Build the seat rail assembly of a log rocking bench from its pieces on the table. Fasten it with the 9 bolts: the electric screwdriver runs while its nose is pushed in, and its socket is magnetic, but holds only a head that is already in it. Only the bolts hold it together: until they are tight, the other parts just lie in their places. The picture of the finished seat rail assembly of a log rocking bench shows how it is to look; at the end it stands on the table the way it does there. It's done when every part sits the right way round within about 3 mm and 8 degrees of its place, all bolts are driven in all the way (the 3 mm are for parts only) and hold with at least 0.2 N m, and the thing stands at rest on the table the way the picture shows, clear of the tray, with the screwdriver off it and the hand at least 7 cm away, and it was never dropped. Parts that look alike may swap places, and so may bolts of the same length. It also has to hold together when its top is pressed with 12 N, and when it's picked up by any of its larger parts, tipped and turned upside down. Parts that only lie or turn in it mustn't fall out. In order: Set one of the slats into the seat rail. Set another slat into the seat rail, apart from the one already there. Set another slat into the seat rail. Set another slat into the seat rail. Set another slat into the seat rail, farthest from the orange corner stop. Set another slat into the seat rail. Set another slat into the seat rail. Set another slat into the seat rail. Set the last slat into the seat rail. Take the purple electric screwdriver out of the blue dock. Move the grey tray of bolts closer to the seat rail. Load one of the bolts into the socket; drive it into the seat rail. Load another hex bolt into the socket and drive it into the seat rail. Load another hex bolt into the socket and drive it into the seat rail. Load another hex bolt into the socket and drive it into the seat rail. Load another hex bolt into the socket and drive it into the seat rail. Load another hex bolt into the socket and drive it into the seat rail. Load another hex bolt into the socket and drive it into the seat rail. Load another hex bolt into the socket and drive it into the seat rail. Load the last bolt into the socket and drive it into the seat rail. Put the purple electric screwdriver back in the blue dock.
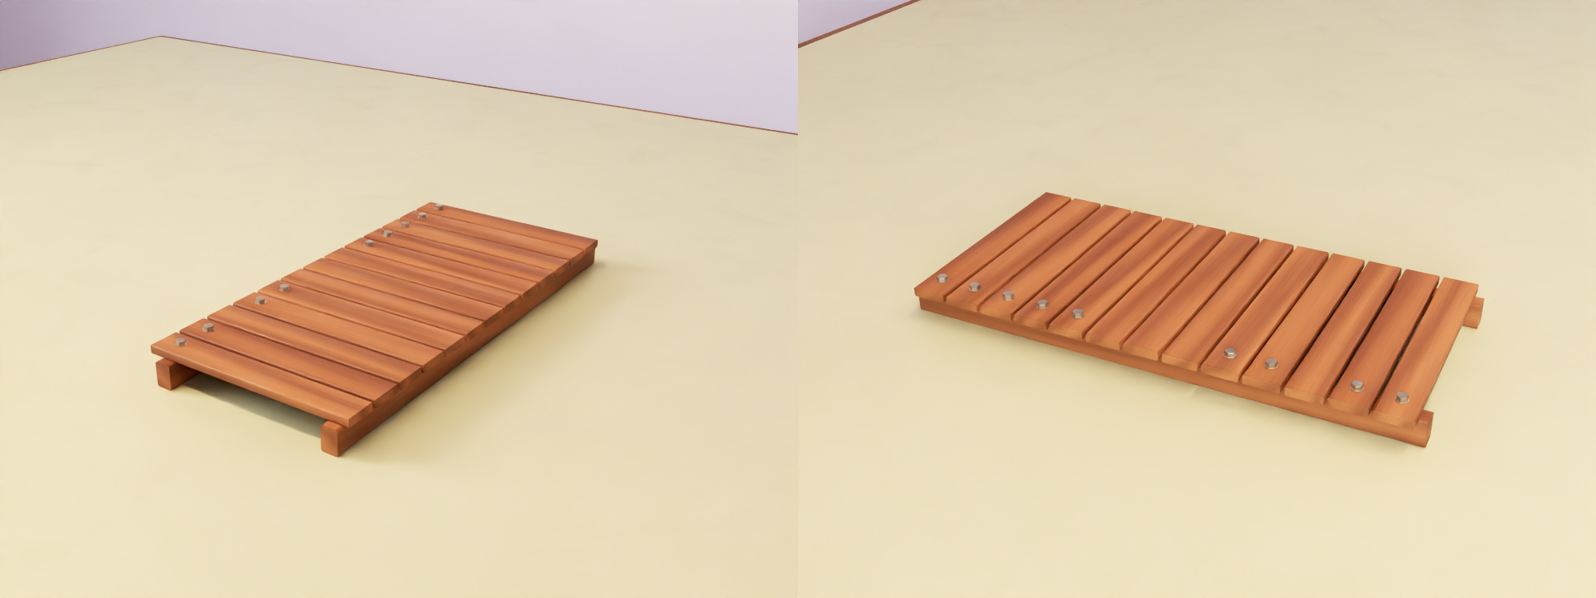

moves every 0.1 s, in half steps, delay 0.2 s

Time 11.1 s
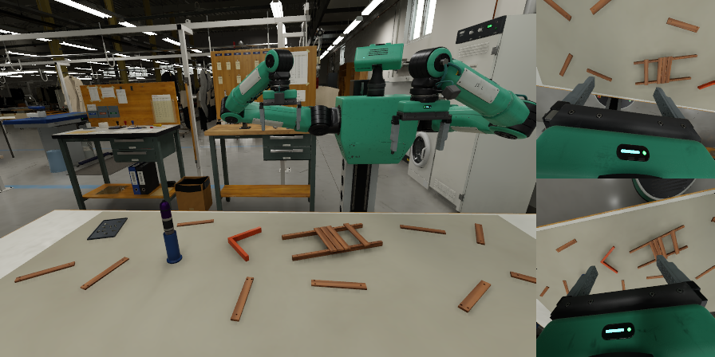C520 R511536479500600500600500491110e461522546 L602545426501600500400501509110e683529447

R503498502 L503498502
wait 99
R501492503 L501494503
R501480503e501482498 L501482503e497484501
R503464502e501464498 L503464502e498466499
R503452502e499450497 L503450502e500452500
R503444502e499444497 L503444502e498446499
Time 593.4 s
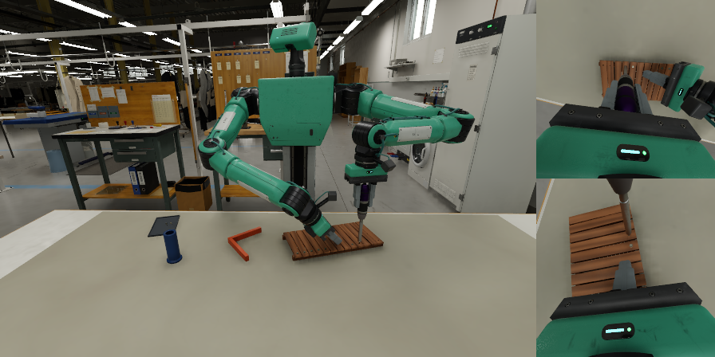C520 R554621432566574512517500402000e449556484 L570589431500600500400500492029e654537471

L499510502
L501512503
hold
hold
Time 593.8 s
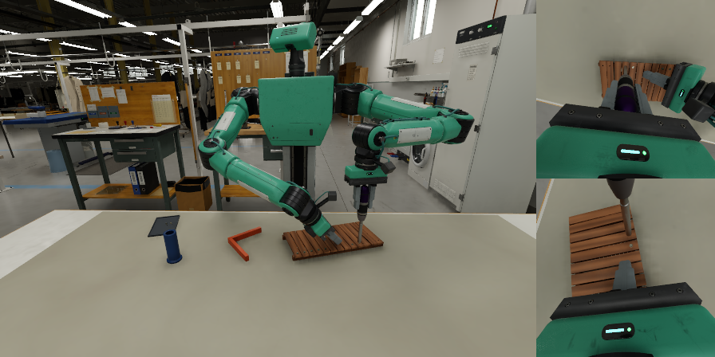C520 R554621432566574512517500401000e449556484 L570591431500600500400500492029e654537471

hold
L499508502
hold
hold
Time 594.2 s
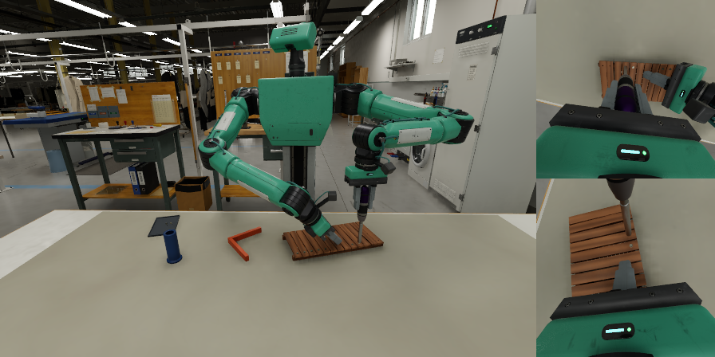C520 R554621432566574512517500401000e449556484 L570591431500600500400500492029e654537471

L501508503
L501510503
hold
hold
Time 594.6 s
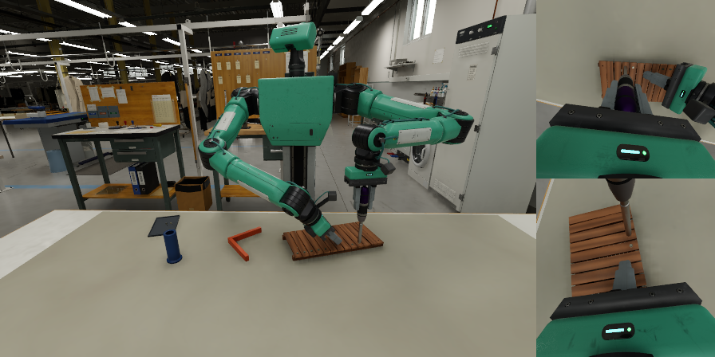C520 R554621432566574512517500401000e449556484 L570591431500600500400500492029e654538471

hold
hold
L499508502
L499510502
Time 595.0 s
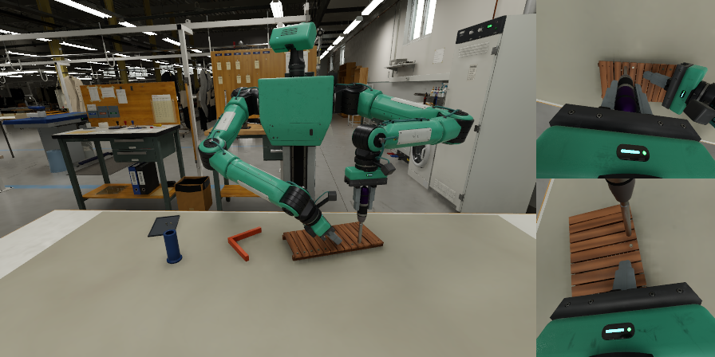C520 R554621432566574512517500401000e449556484 L570591431500600500400500492029e654538471

hold
hold
hold
hold
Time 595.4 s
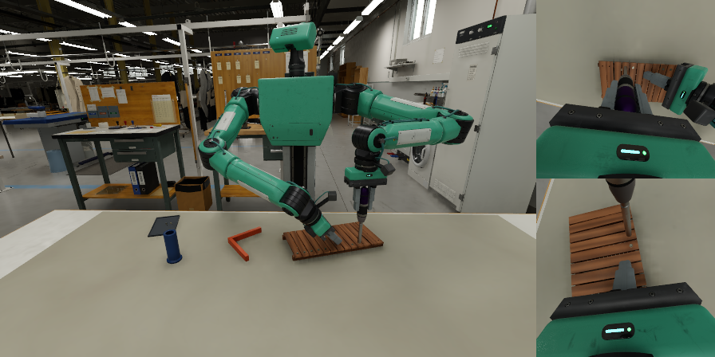C520 R554621432566574511517500401000e449556484 L570592431500600500400500492029e654538471

hold
L501510503
hold
hold
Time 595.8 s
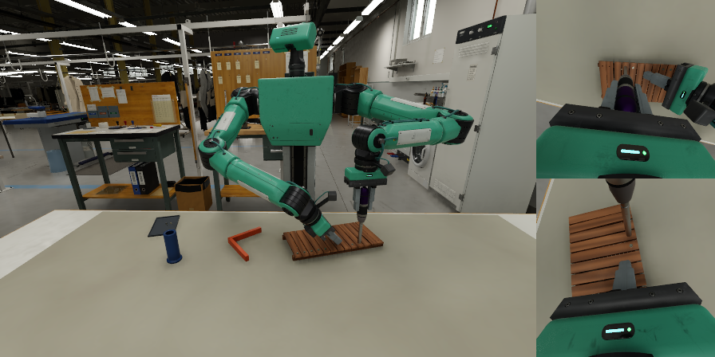C520 R554621432566574512517500401000e449556484 L570592431500600500400500492029e654538471

hold
hold
hold
hold
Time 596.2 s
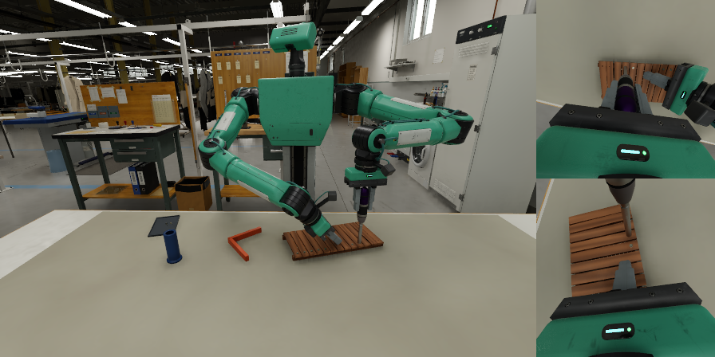C520 R554621432566574512517500401000e449556484 L570592431500600500400500492029e654538471

L499510502
hold
hold
hold
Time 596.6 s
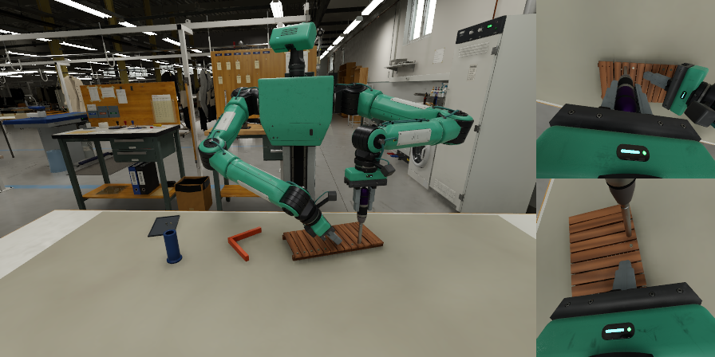C520 R554621432566574511517500401000e449556484 L570592431500600500400500492029e654538471

hold
L501510503
hold
hold
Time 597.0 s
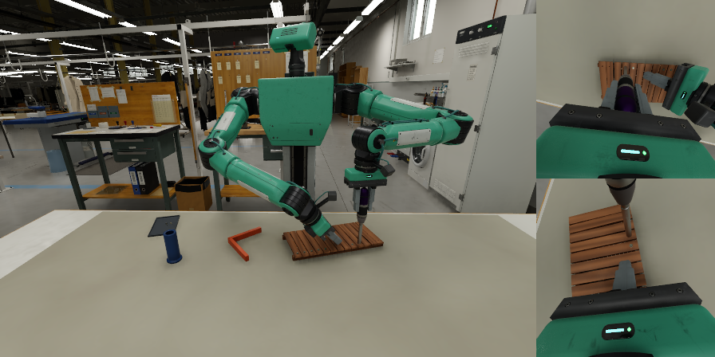C520 R554621432566574511517500401000e449556484 L570592431500600500400500492029e654538471

hold
hold
hold
hold
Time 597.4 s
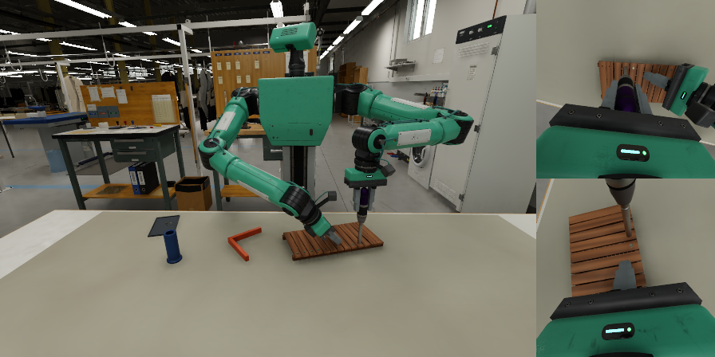C520 R554621432566574511517500401000e449556484 L570592431500600500400500492029e654538471

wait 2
Le466646533
L499506502
L503504502
L503496502
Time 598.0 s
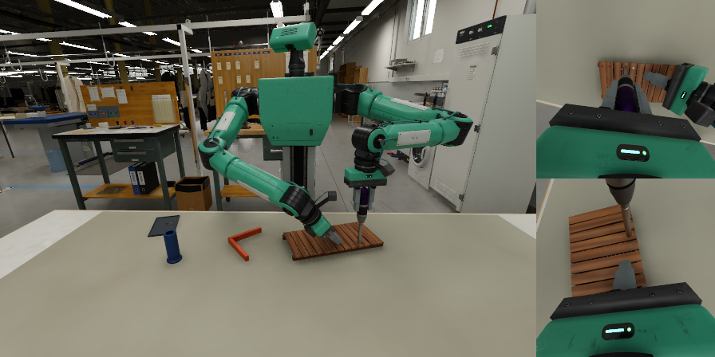C520 R554621432566574511517500401000e449556484 L570592431501600500400501493029e652544472

L501492503
L499490502
L499486502
L499476502
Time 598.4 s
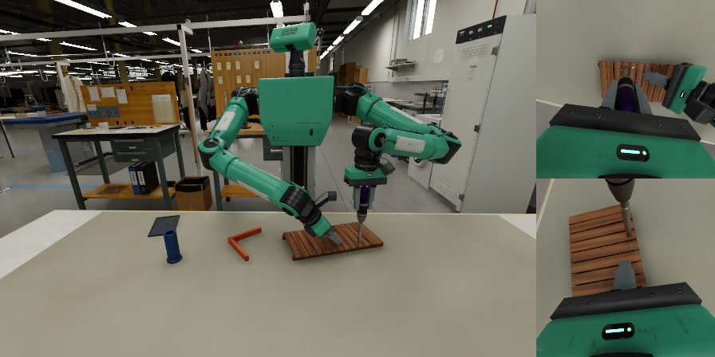C520 R554621432566574512517500401000e449556484 L570591431500600499400500492029e650555475

L499466502e505472489
L499468502e506464487
L499480502
hold
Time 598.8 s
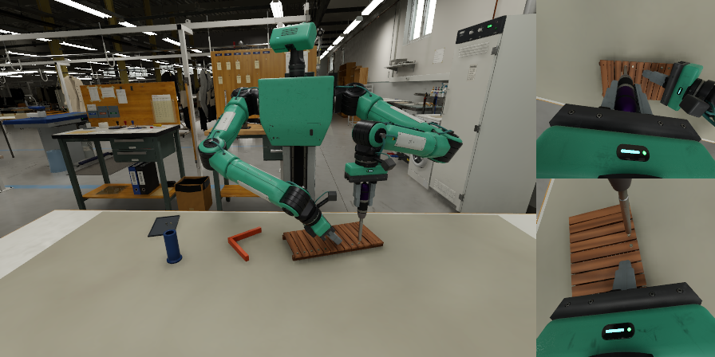C520 R554621432566574512517500402000e449556484 L570586431500600499400500492029e650551473

hold
hold
hold
hold
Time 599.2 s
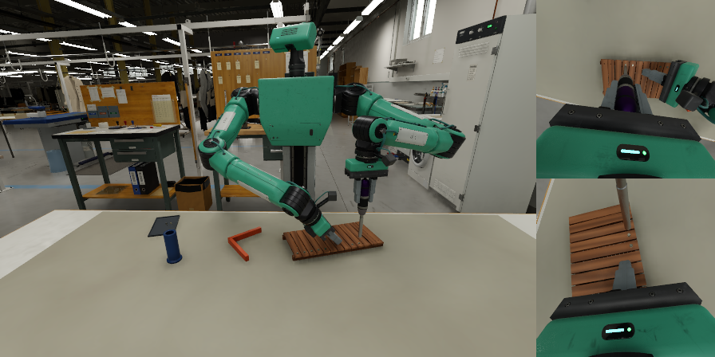C520 R554621432566574512517500402000e449556484 L570585431500600500400500492029e651550473

hold
hold
hold
hold
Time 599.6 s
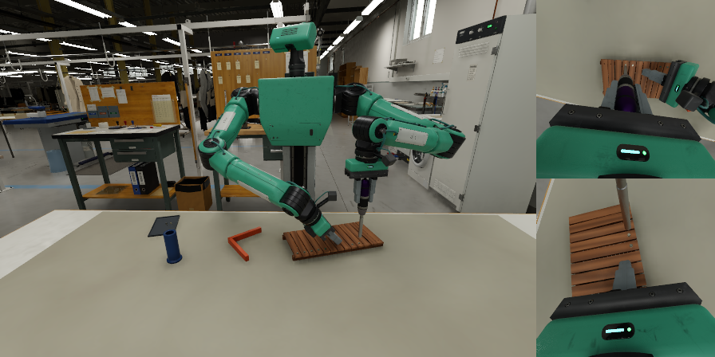C520 R554621432566574512517500402000e449556484 L570585431500600500400500492029e650550473

hold
hold
hold
hold
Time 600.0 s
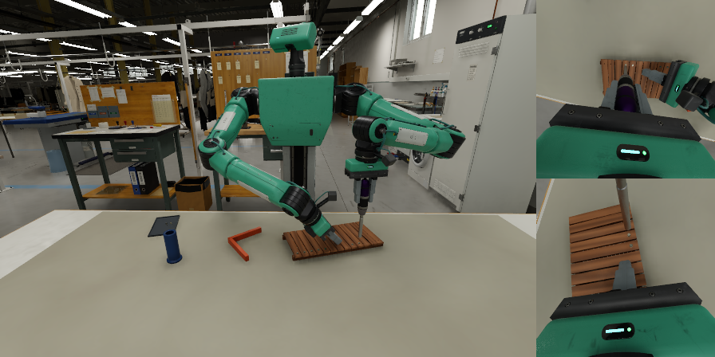C520 R554621432566574512517500402000e449556484 L570585431500600500400500492029e650550473

hold
hold
hold
hold
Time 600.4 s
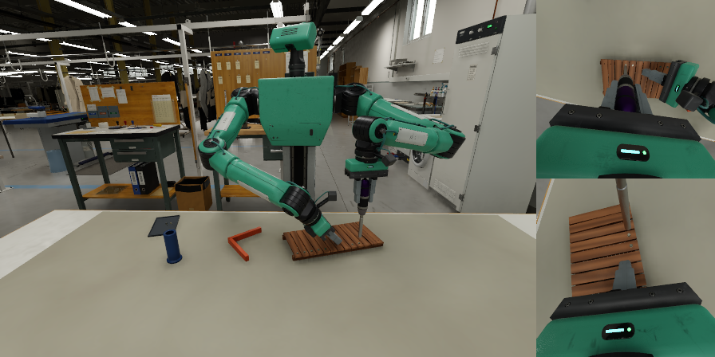C520 R554621432566574512517500402000e449556484 L570585431500600500400500492029e650550473

hold
hold
hold
hold
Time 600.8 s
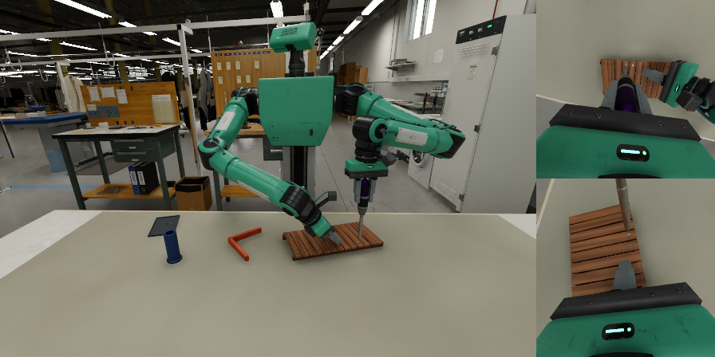C520 R554621432566574512517500402000e449556484 L570585431500600500400500492029e650550473

hold
hold
hold
hold
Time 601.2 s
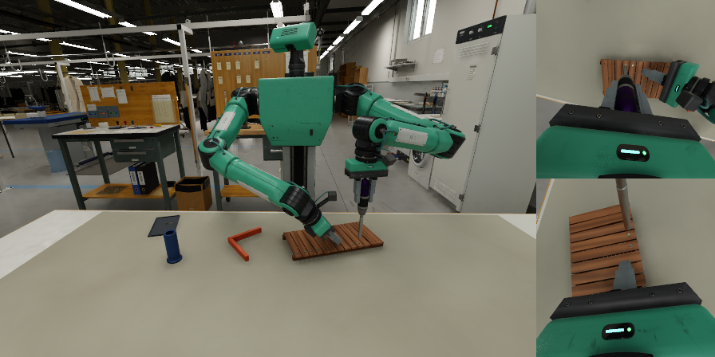C520 R554621432566574512517500402000e449556484 L570585431500600500400500492029e650550473

hold
hold
hold
R500504504 L499494502
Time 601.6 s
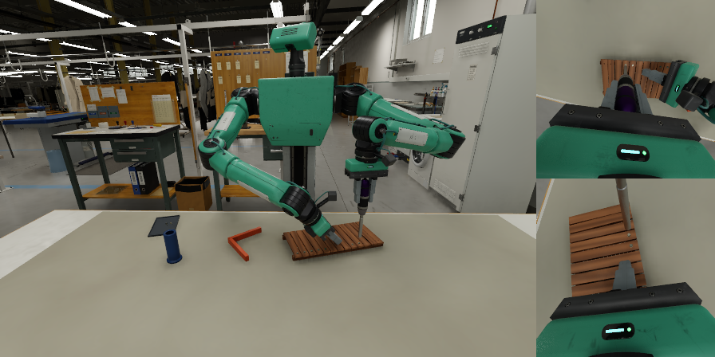C520 R554621432566574512517500402000e449556484 L570585431500600500400500492029e650550473

R498496503 L499486502
R496484502 L499478502
R492464502 L498472503e500480493
R479446503502506501500 L497468505e504470490
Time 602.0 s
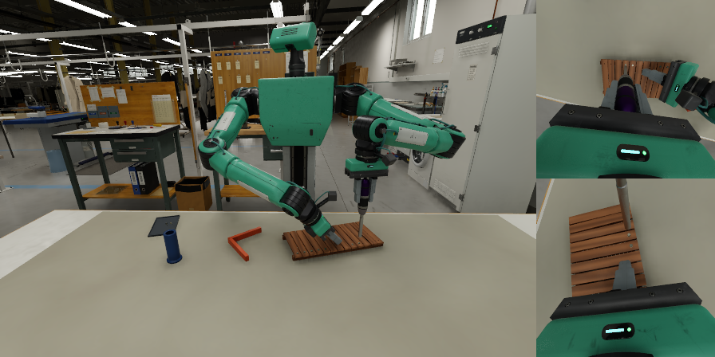C520 R554621432566574512517500402000e448555484 L570584431500600500400500492029e650549473

R458436507511518502500 L498464503e505462489
R438438513521530504514 L498460503e505462489
R416454521530542505510 L499454502
R403476531534548507500 L499454502e502462489
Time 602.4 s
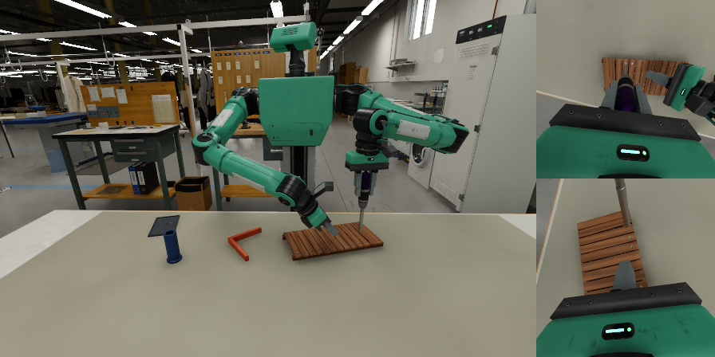C520 R548610433566575510508506401000e437547484 L570578431500600499400500492029e652542471

R395490536536552506500 L499452502e504456490
R397494537537556504500 L501452503
R397498537540560504500 L500456504e500464493
R398502535543562503500 L498462503e501460494
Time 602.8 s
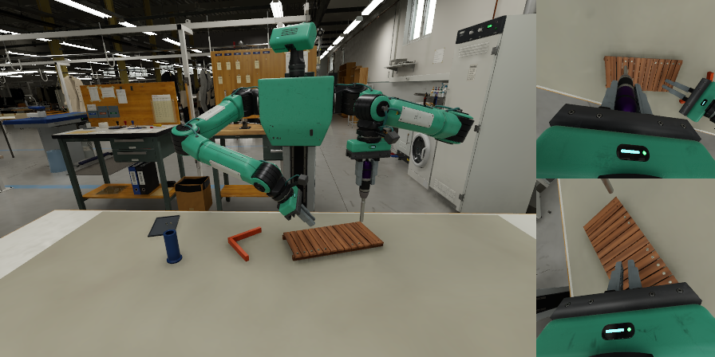C520 R528605439565576504472529409010e417540492 L570568431500600499400500492029e652534469

R399502534541564502500 L499464502
R402500533541564502500 L501470503
R403500534542566500500 L499474502e499482494
R407498532540564499500e442468558 L499478502
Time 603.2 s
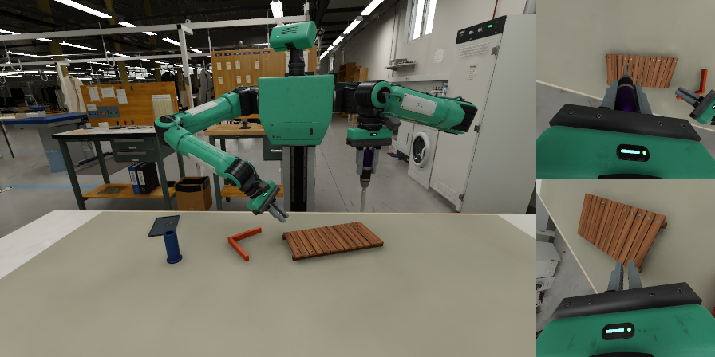C520 R506606446564577497436551443010e400533505 L570561431500600500400500492029e652528468

R407500532542566498500
R410498531540566496500
R409502533540566496500
R410496531538566495500
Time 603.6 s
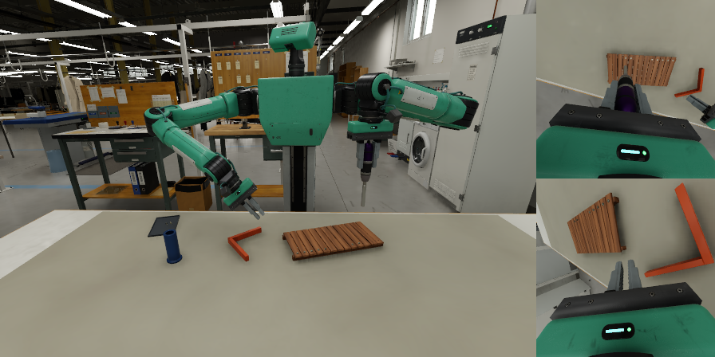C520 R486606452562578489422562497010e388527519 L570558431500600500400500492029e653525468

R409498533539566494500e462474568
R408498535538566493500
R406500534538566493500
R409500533537568490500
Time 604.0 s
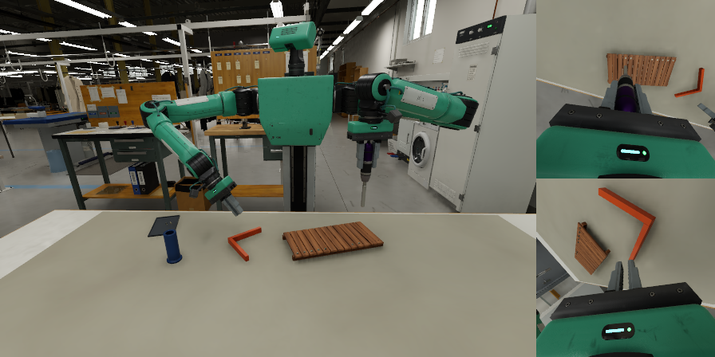C520 R466606459558579482436558550010e379521535 L570558431500600500400500492029e653525468

R404500532535568489500
R402498536533568488500
R401498538533568488500
R400500537532566487500
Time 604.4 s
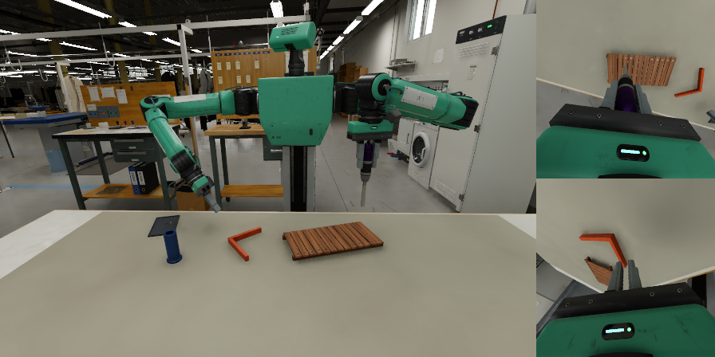C520 R446606466554581475475543587010e373519553 L570558431500600500400500492029e653525468

R398500535530564486500
R396502534527562486500
R398502535526558488500
R402508536523554486500
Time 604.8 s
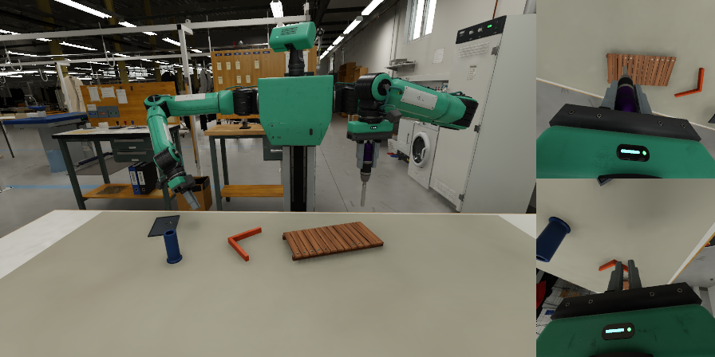C520 R427606472549582469518525595010e371518567 L570558431500600500400500492029e653525468

R410520531519548488500
R430532525515536491500
R461542513508522495500
R486542508504512498500
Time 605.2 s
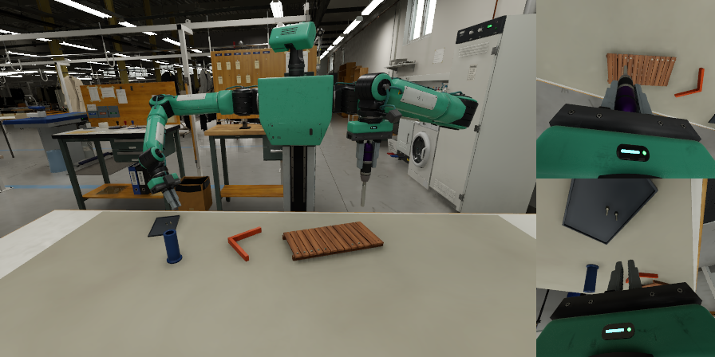C520 R404609480543583464559504581010e371519581 L570558431500600500400500492029e653525468

R499522502
R502504501
hold
hold
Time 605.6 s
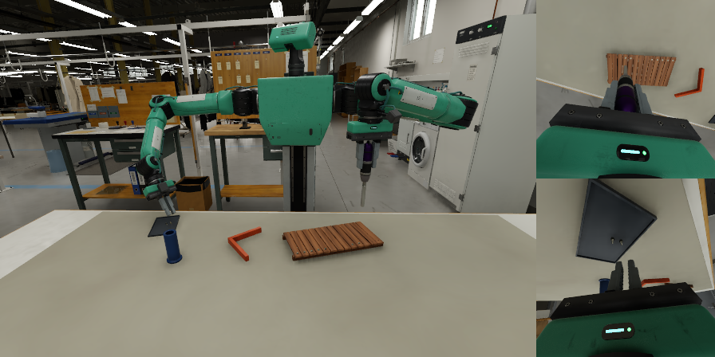C520 R401616481542583464565500576010e371520579 L570558431500600500400500492029e652525468

R502498501
hold
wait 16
R500512500
R498530499500502500500
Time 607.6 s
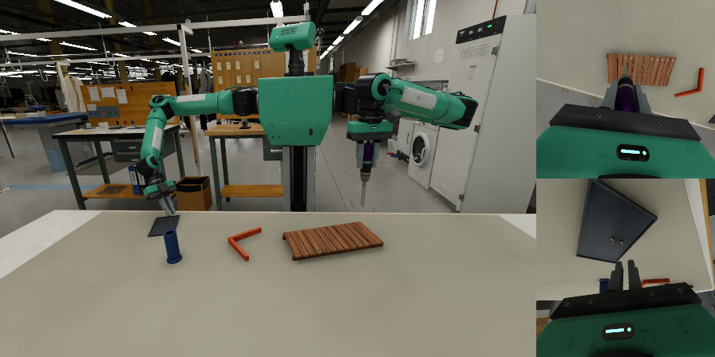C520 R401616481542583464565500576010e371520579 L570558431500600500400500492029e652525468

R500536500500504500500
R500530500
R501518503
R501506503
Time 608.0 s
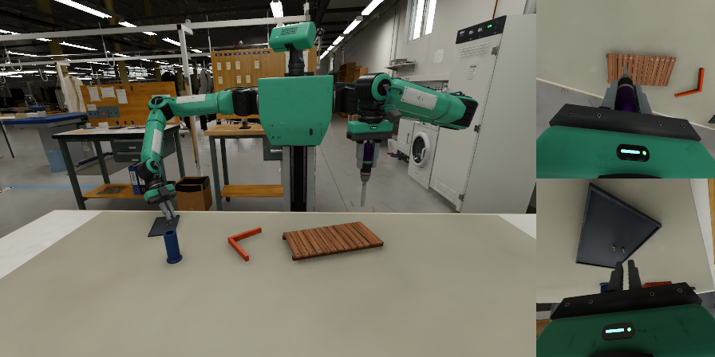C520 R401622481542583463566500575010e371521575 L570558431500600500400500492029e652525468

hold
hold
hold
hold
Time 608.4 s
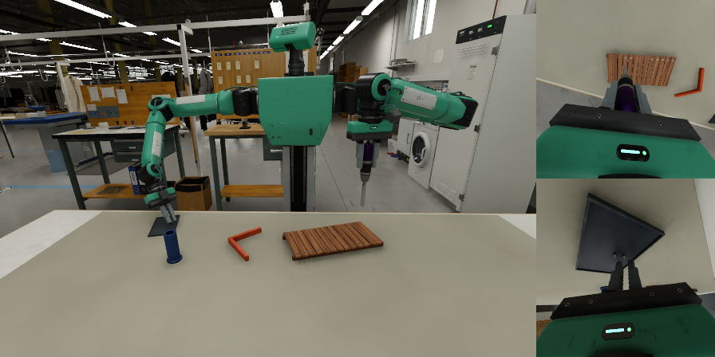C520 R400624481542583463566500575010e371521575 L570558431500600500400500492029e652525468

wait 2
R503500502
R503502502500502500500
R503504502
R502504501500500500497
R502504501
hold
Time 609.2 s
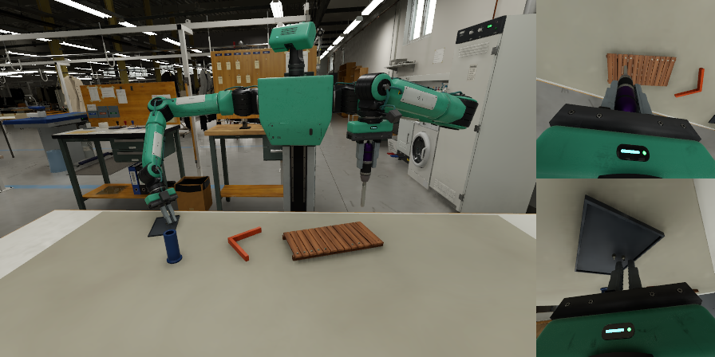C520 R401625481541583463567500574009e371522574 L570558431500600500400500492029e653525468

hold
hold
R499496502
R497496505
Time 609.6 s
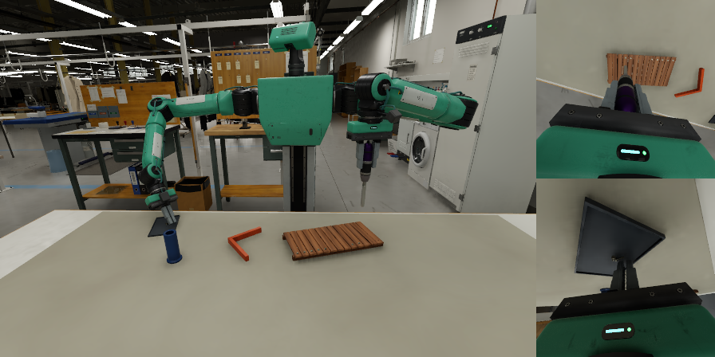C520 R401626481542583463567500574004e371522574 L570558431500600500400500492029e652525468

R496498507504500505500
R496500507508502510500
R498500503517500518500
R501500503525500527500
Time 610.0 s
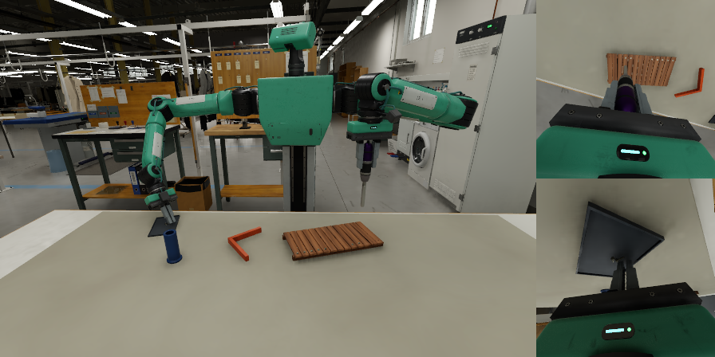C520 R400626482539585465567500574004e371521574 L570558431500600500400500492029e653525468

R501500503530500535500e501500456
R501502503533500537500
R501502503533500537500
R499500502530500535500
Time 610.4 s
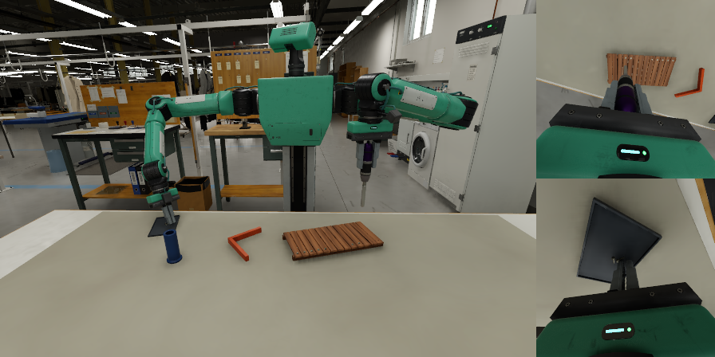C520 R399627482518597484567500574004e371521566 L570558431500600500400500492029e652526468

R499500502521500527500
R501502503510500514500
R502502504
R501502503
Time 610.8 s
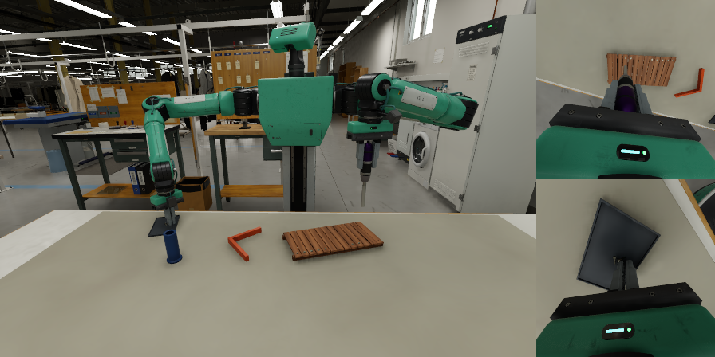C520 R399627482499600499567501574004e373520555 L570558431500600500400500492029e652526468

R502502501
R502498501
hold
hold
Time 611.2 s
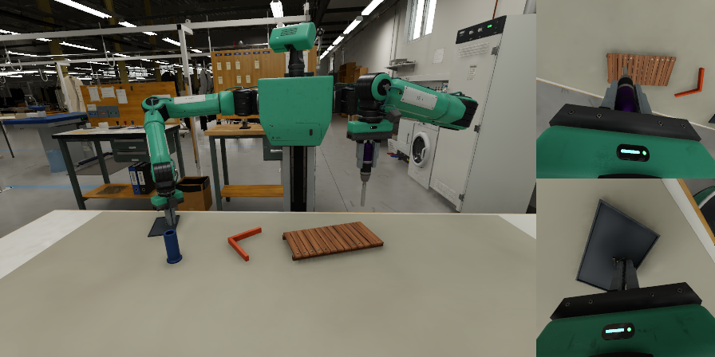C520 R399627482499600500567501574004e373520555 L570558431500600500400500492029e652526468

hold
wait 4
R502498501500500500497
hold
hold
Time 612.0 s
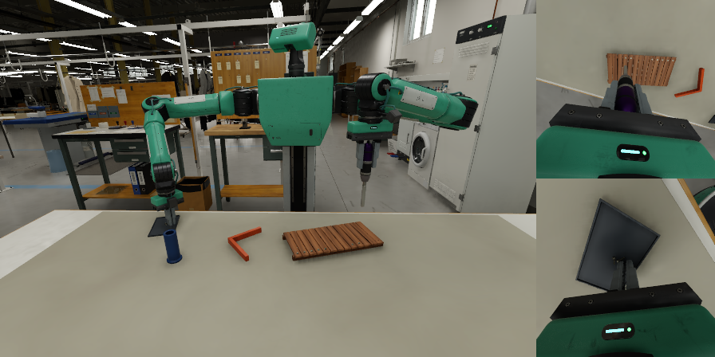C520 R399627482499600500567501574000e373520555 L570558431500600500400500492029e652526468

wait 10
R501498503500500500514
R501498503500500500510
hold
hold
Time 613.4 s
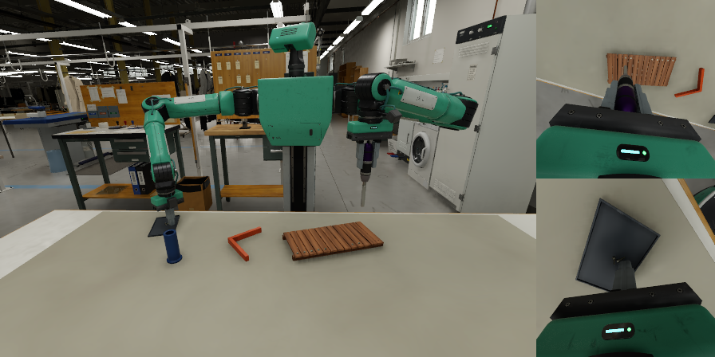C520 R399627482500600500567500574013e373520555 L570558431500600500400500492029e652526468

hold
R502494501
R502486501
R502474501
R501462503
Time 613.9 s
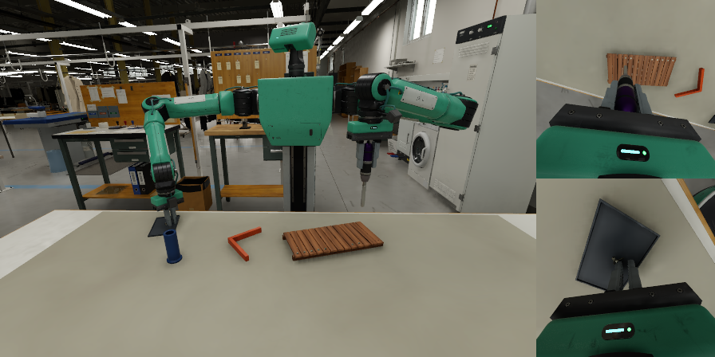C520 R399627482500600500567500574010e373520556 L570558431500600500400500492029e652526468

R502458501
R502462501
R502474501
hold
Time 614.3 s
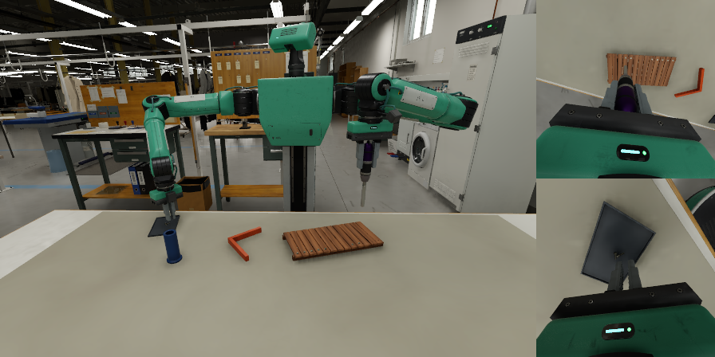C520 R399620482499600500567501574010e372518559 L570558431500600500400500492029e652526468

hold
R502498501
hold
hold
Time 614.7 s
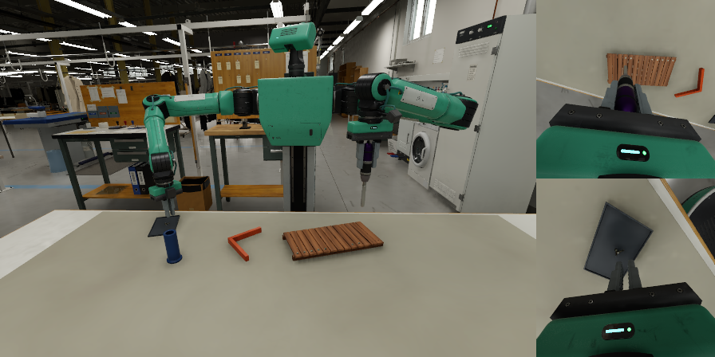C520 R399617482500600500567500574010e372518560 L570558431500600500400500492029e652526468

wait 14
R498494499500502500500
R488486493500512500500
R481484486500522500500
R482498487500520500500
R491510492500514500500
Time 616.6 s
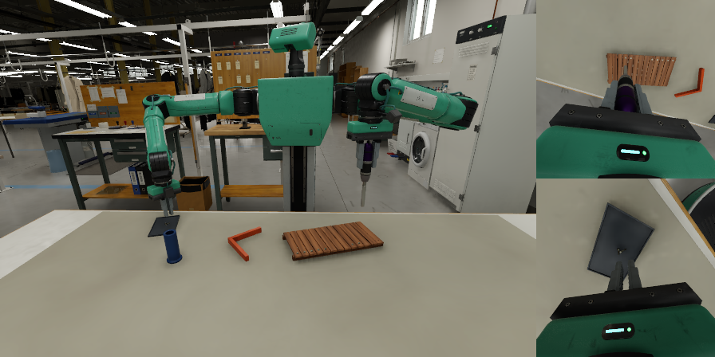C520 R397616480500600500573500568010e372518559 L570558431500600500400500492029e652526468

R496510500
R499502502
R501498503500500500500
R502496501
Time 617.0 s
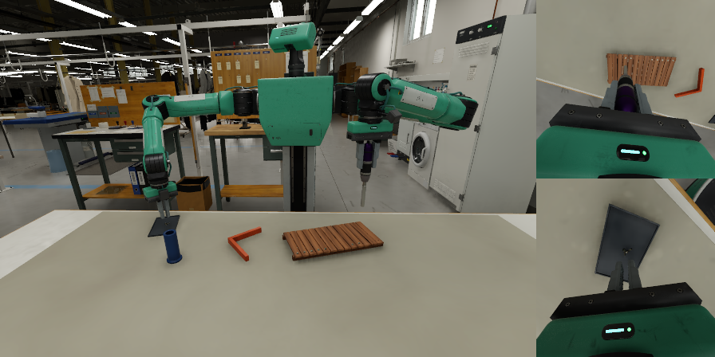C520 R395618479500600500577500564010e372518558 L570558431500600500400500492029e652526468

hold
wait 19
R501496503500490500500
R501494506500472500500
R502494508500452500500e500494500
